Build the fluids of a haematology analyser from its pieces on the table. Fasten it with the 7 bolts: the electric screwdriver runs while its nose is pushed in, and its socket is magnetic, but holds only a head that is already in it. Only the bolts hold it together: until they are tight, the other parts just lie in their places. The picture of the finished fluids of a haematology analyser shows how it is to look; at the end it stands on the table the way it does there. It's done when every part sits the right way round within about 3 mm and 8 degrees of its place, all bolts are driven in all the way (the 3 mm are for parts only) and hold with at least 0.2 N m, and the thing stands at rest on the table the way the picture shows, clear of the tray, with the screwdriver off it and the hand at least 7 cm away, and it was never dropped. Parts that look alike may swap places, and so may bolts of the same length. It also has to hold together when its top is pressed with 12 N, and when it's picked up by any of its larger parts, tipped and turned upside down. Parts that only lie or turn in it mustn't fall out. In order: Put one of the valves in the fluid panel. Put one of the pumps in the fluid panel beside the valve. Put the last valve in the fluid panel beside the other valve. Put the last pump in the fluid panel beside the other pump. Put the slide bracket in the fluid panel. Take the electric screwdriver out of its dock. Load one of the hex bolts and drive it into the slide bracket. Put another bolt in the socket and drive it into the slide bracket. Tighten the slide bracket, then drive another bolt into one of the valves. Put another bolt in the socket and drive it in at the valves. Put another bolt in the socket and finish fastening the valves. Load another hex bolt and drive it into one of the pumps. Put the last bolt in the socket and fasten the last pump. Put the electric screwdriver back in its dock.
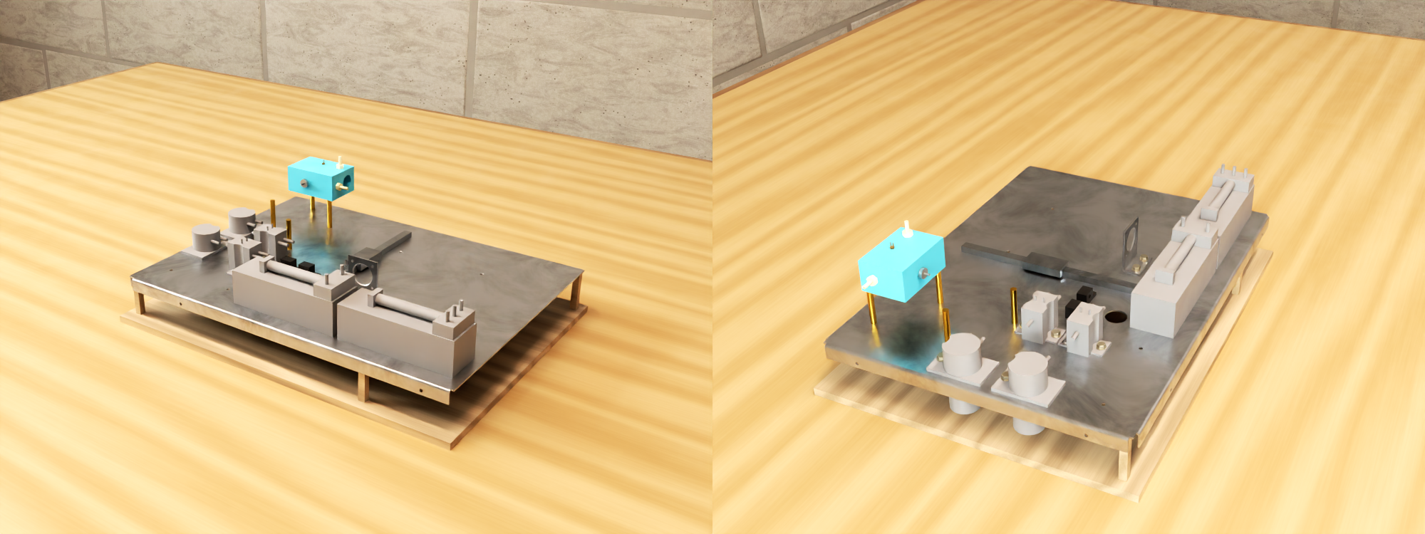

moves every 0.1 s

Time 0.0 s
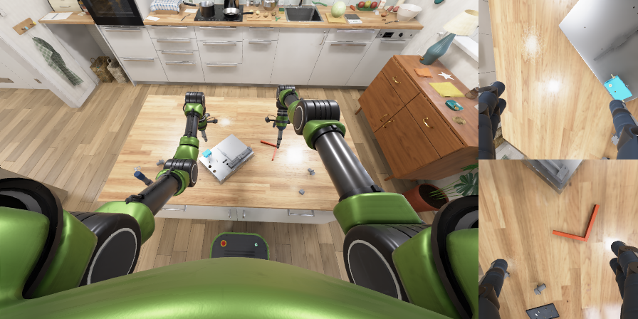C560 R553682394500600499504501600126t500425646i512574647m488574647e554588334 L450682409502588548496548412126t500575645i512426647m488426647e446633311

R500498496 L500499499
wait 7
L500499498
hold
hold
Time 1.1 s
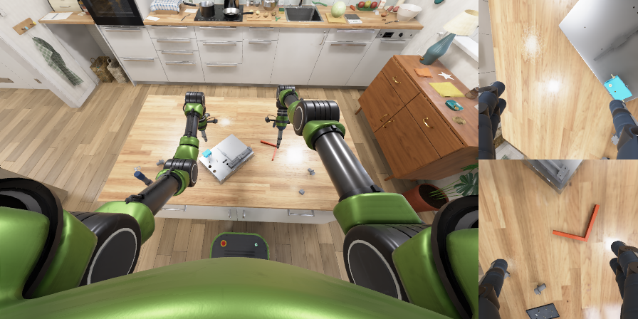C560 R552682394500600499504501600126t500425646i512574647m488574647e554588334 L450682409502588548496548412126t500575645i512426647m488426647e446633311

hold
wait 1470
R500501497501499501500
R501504499503497502500
R501509501504494504500
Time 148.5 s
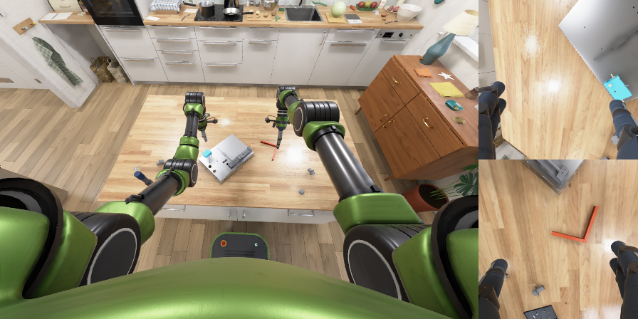C560 R553683395499600501502499600126t500425646i512574647m488574647e554589334 L450682409502588548496548412126t500575645i512426647m488426647e446633311

R502513503506490506500
R502519503507487508500
R503522504509484509500
R504525503511481510500e507536485
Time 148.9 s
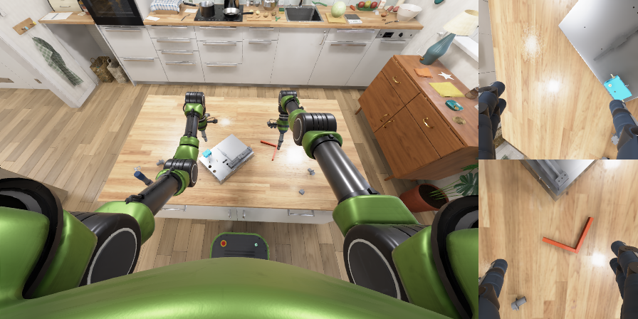C560 R553690398489599508487490599126t500425646i512574647m488574647e555597331 L450682409502588548496548412126t500575645i512426647m488426647e446633311

R504527502512477511500e508539483
R506529499513474511500e509542479
R507530495514471511500
R508529490514468510500
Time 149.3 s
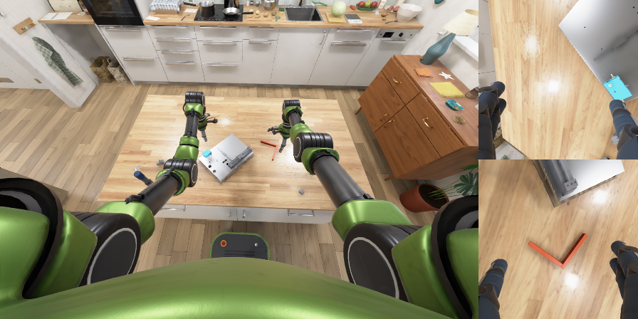C560 R555701399471594517459472587126t500425646i512574647m488574647e558611324 L450681409502588548496548412126t500575645i512426647m488426647e446633311

R510529484514465508500
R512529477514463506500
R514528471514460505500
R517527464513459503500
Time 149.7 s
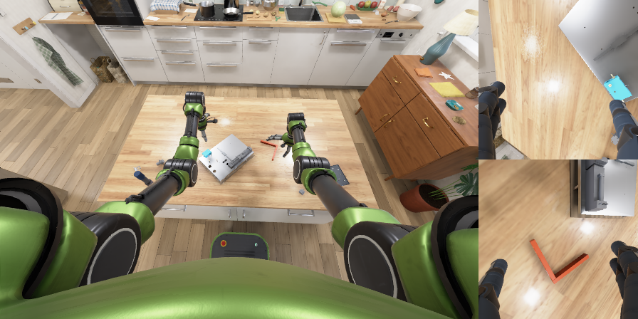C560 R558710393458589516433458561126t500425646i512574647m488574647e561628311 L450682409502588548496548412126t500575645i512426647m488426647e446633311

R520525459512457500500
R523523453510457497500
R526521449509456494500
R528518446507457492500
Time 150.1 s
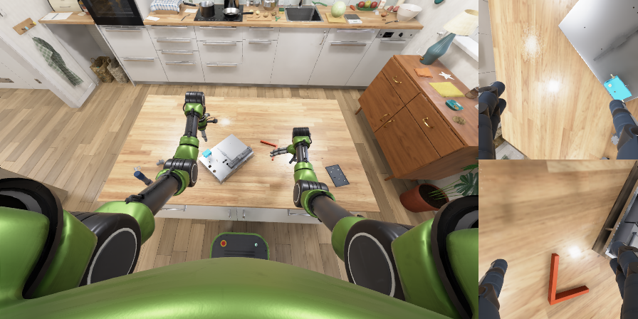C560 R567719376455589502411455507126t500425646i512574647m488574647e562642294 L450682409502588548496548412126t500575645i512426647m488426647e446633311

R530514445506458490500
R531510445504460488500
R533506446502462486500
R533503448501464485500
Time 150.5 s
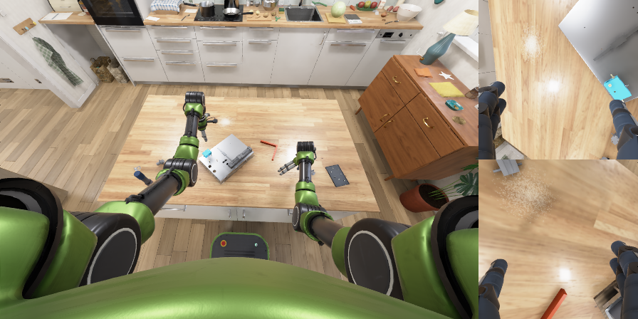C560 R579721356471595488413468462126t500425646i512574647m488574647e563650274 L451680407502588548497548412126t500575645i512426647m488426647e448631310

R532499451500467485500
R530495455499470485500
R528492460498474485500
R526491465498477486500
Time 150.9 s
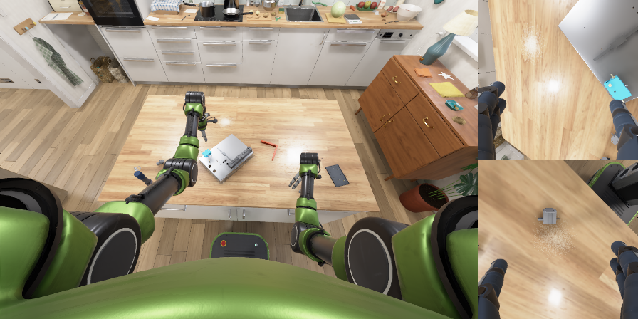C560 R590720341494598481427482434126t500425646i512574647m488574647e560655258 L451680407502588548497548412126t500575645i512426647m488426647e448631310

R522490470497481487500
R518490475497484489500
R514491481498488491500
R510493486499491494500
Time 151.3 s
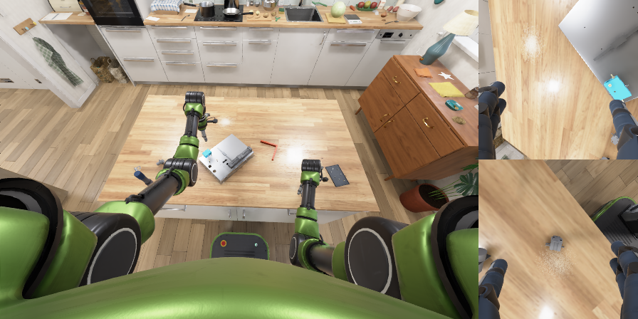C560 R597716333510597478439489422126t500425646i512574647m488574647e558656248 L451680408502588548497548412126t500575645i512426647m488426647e448631310

R506496492499495496500
R503498496
R501499498
hold
hold
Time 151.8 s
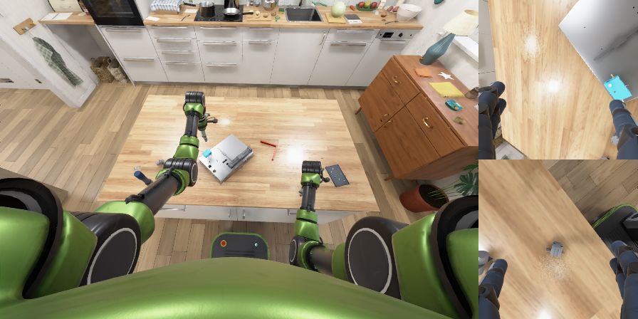C560 R598716331513597478441490420126t500425646i512574647m488574647e557656246 L451680407502588548497548412126t500575645i512426647m488426647e448631310

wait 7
Rt500504500i500496500m500496500 L500499499
R500502499t500512500i500488500m500488500 L500498502502500500500
R500504499 L500498504503500500500
R500506499t500511499i500489499m500489499 L500497507504500500500
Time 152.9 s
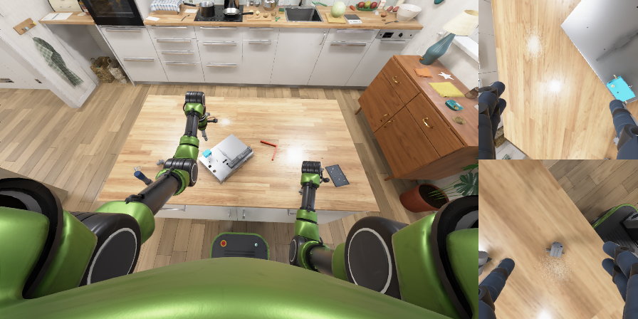C560 R598717331513597478441490420109t500436646i512562647m488562647e557656246 L451680409502587550497550413126t500575645i512426647m488426647e448631310

R499506499t500511499i500490499m500490499 L501498506504499499500t500496500i500504500m500504500
R499507500t500511500i500489500m500489500 L504499502504494498500t500488500i500512500m500512500
R499507500t500512500i500488500m500488500 L507501494503489496500t500488500i500512500m500512500
R500507499t500513500i500487500m500487500 L511503487502482493500t500489500i500511500m500511500
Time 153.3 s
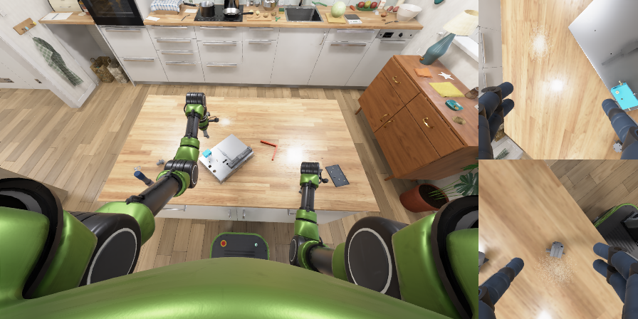C560 R598719331513597478441490420084t500449645i512550647m488550647e557656246 L453680409500585553505553415109t500564646i512437647m488437647e448632309

R500507498t500512500i500488500m500488500 L514504483500477491500t500489500i500511500m500511500
R500507498t500512500i500488500m500488500 L518505480499471489500t500489500i500511500m500511500
R500508499t500512500i500488500m500488500 L521506478497467487500t500489500i500511500m500511500
R500508499501499500500t500512500i500488500m500488500 L522506477495465486500t500489500i500511500m500511500
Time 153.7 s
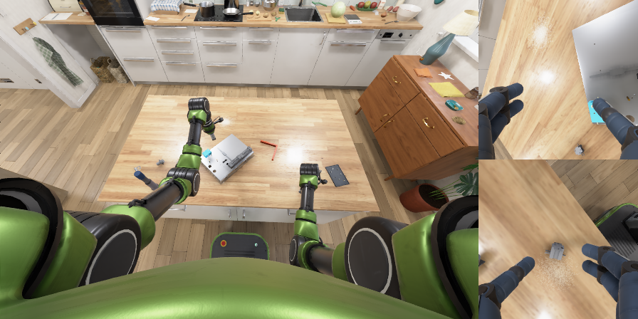C560 R598722331513597478441490420055t500463645i512536647m488536647e557656247 L459682403493586551541549423085t500552646i512450647m488450647e449637303

R500509499t500512500i500488500m500488500 L521506478493464485500t500489500i500511500m500511500
R499508499t500504500i500497500m500497500 L520506478491464485500t500489500i500511500m500511500
R499508499t500514496i500489498m500489498 L520506478490465485500t500489500i500511500m500511500
R500507498t500525491i500481495m500481495 L519505478488466485500t500488500i500512500m500512500
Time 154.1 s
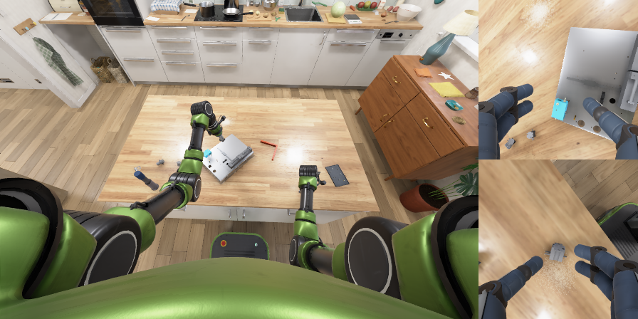C560 R598725331513597478442490419033t500475644i512526646m488526646e557656247 L466684395489592537577531444060t500539646i512462647m488462647e450639299

R500507498t500526490i500479494m500479494 L519505479486466485500t500488500i500512500m500512500
R501509498t500493503i500503502m500503502 L518505479485467485500t500488500i500512500m500512500
R501511497 L517506479483468485500t500492498i500507499m500507499
R502513496i500513504m500513504 L517506480482468484500t500481494i500515496m500515496
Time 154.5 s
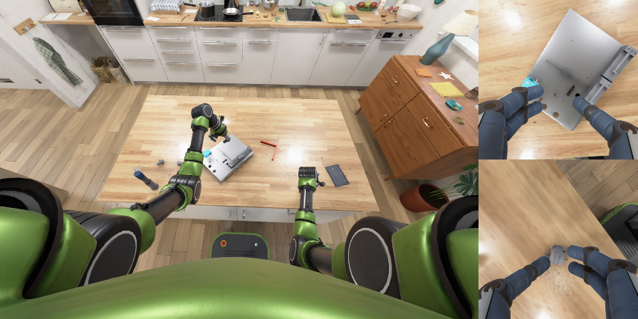C560 R599729331513597478442490419026t500478644i512522646m488522646e557656247 L473686388495599516597508476035t500526645i512474647m488474647e450641298

R502514496 L516506481481469484500t500472488i500523492m500523492
R501515495 L516506481480470484500t500479492i500517495m500517495
R501513496 L516506480479471484500t500511505i500493503m500493503
R501509497 L516506480477472483500t500520508
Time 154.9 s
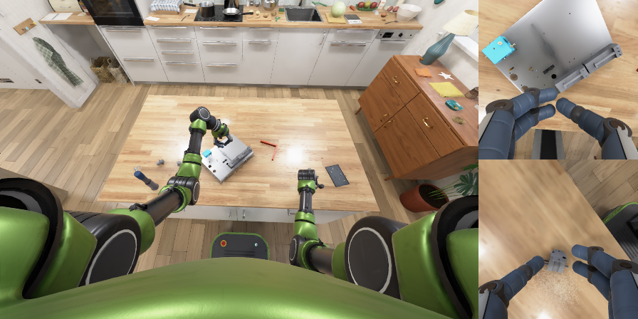C560 R599734329513597478442490419034t500474646i512525647m488525647e557656247 L479689381513599493599488512008t500512641i512486644m488486644e449641297

R501504498 L516506481477473483500
L516507482476474483500t500508502
L515507482475475482500
L514507482474476482500
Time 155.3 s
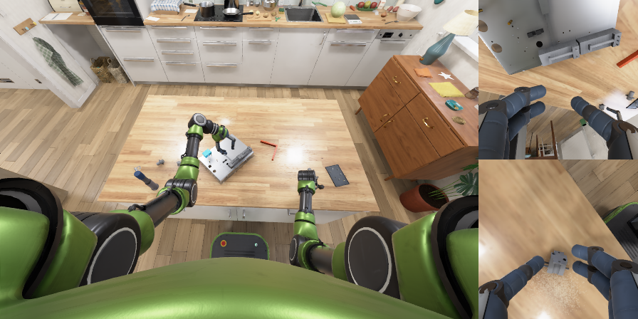C560 R599735329513597479442490419034t500474646i512525647m488525647e557656247 L485691375538588473585478547031t500525645i512476647m488476647e447642295

L514506482475477482500
L513506483476480484500
L511506485478482485500
L509505487481486487500
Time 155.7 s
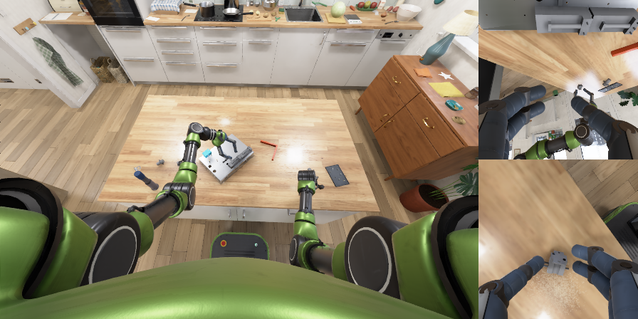C560 R599735329513597479442490419034t500474646i512525647m488525647e557656247 L490693369561569462567480572032t500525645i512476647m488476647e445644292

L508504489484488489500
L507503490487490491500
L506503491489492492500
L504502494493495494500
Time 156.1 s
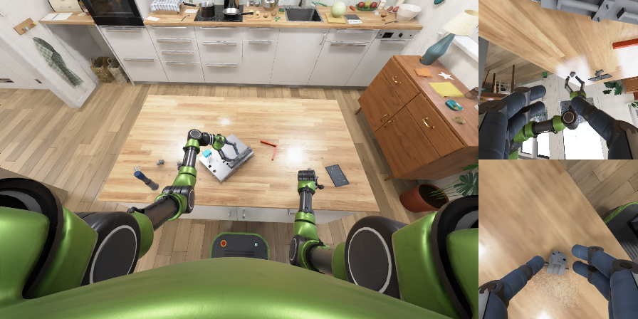C560 R599735329513597479442490419034t500474646i512525647m488525647e557656247 L493694366573555460556485581032t500525645i512476647m488476647e444645290

hold
hold
hold
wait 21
R500500499
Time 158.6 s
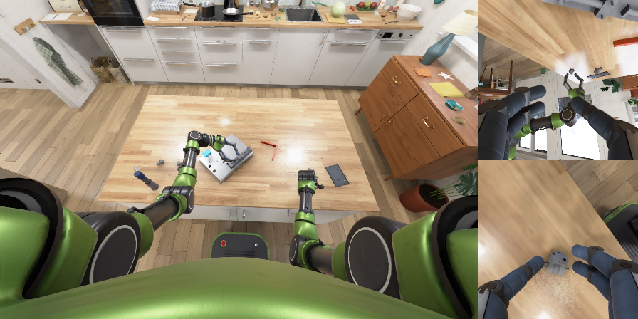C560 R599735329513597479442490419034t500474646i512525647m488525647e557656247 L493694366574553460555486582032t500525645i512476647m488476647e444646290

R500504499500501501500
R501508498499501501500
R501509498
R501508498
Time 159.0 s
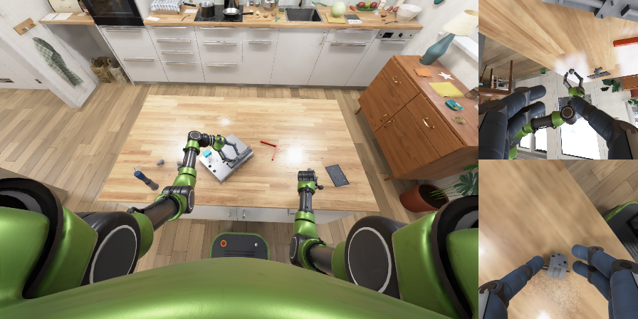C560 R600737329512597478441489420034t500474646i512525647m488525647e558656248 L493694366574553460555486582032t500525645i512476647m488476647e444646290

R500506498
R500504498
hold
hold
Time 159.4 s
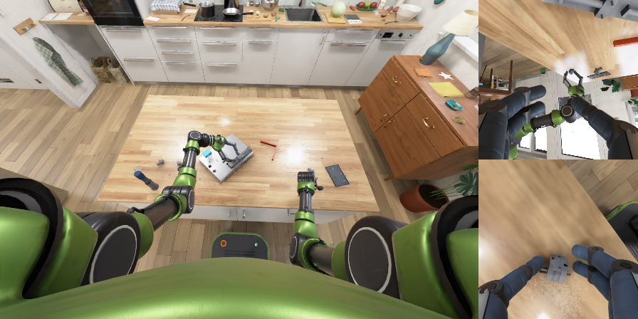C560 R600739329512597478441489420034t500474646i512525647m488525647e558656249 L493694366574553460555486582032t500525645i512476647m488476647e444646290

hold
Rt500508500i500492500m500492500
Rt500512500i500488500m500488500
Rt500504500i500498500m500498500
Rt500505499i500496499m500496499
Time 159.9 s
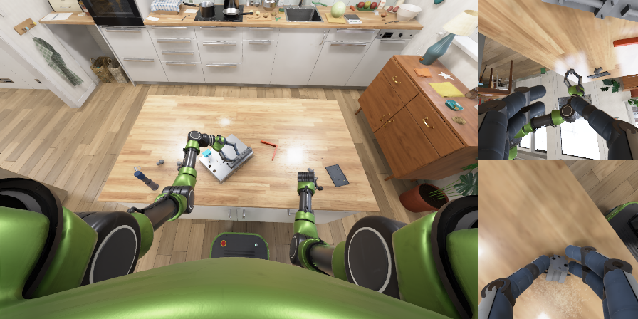C560 R600739329512597478441489420020t500481646i512518647m488519647e558656249 L493694366574553460555486582032t500525645i512476647m488476647e444646290

Rt500506497i500496498m500495498
Rt500508497i500493498m500493498
hold
Rt500505499m500493498
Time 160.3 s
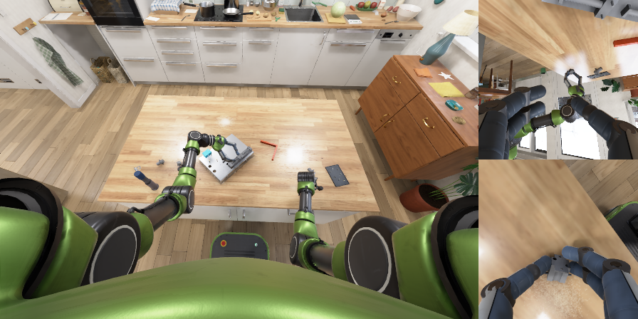C560 R600739329512597478441489420015t500484644i512513645m488519647e558656248 L493694366574553460555486582032t500525645i512476647m488476647e444646290

R500497499t500504499i500499500
R500494499m500492498
R500489499
R500485499
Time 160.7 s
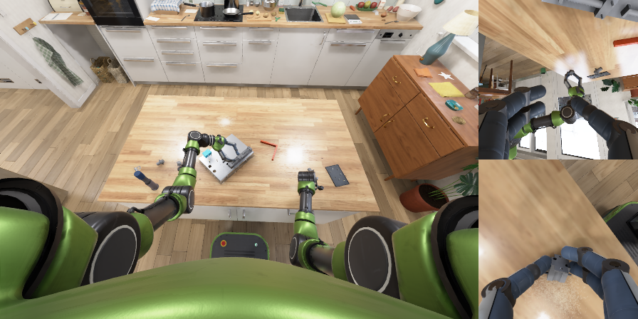C560 R600737329512597478441489420014t500484645i512512645m488519647e558656248 L493694366574553460555486582032t500525645i512476647m488476647e444646290

R500483500
R499485499
R499489500
hold
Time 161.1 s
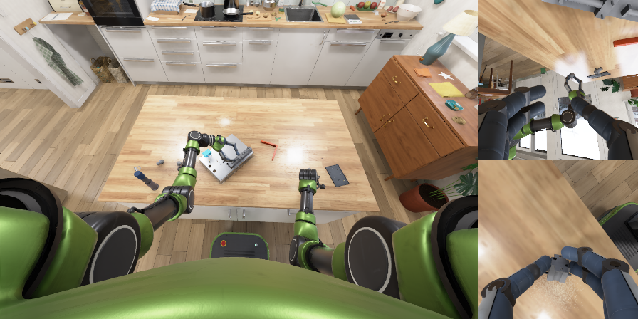C560 R600732329512597478441489420014t500484645i512512645m488519647e557656247 L493694366574553460555486582032t500525645i512476647m488476647e444646290

R500497499
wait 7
Rm500491497
hold
hold
hold
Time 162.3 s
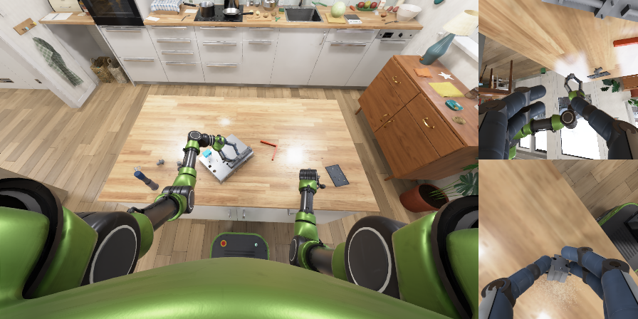C560 R600732329512597478441489420014t500484645i512512645m488518647e557656247 L493694366574553460555486582032t500525645i512476647m488476647e444646290

hold
Rt500504499
hold
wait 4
R499499500
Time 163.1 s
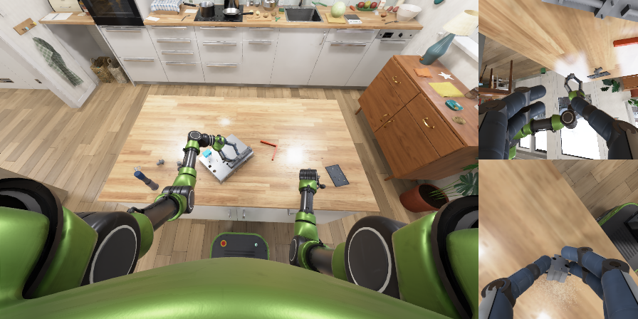C560 R600732329512597478441489420014t500483645i512512645m488518647e557656247 L493694366574553460555486582032t500525645i512476647m488476647e444646290

R492497502502499502500 L503502497
R483494505504498503500 L508505494
R473491507506497505500 L512508492
R466488510508496507500 L513508492
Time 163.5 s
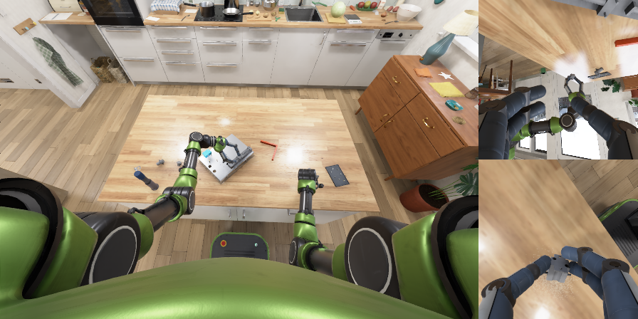C560 R595730330510598481443490418014t500483645i512512645m488518647e557656245 L495696364574553460555486582032t500525645i512476647m488476647e445646288

R459486512510495509500 L509506494
R452484515511494510500 L505503496
R448483515512494511500
R445482516513494512500
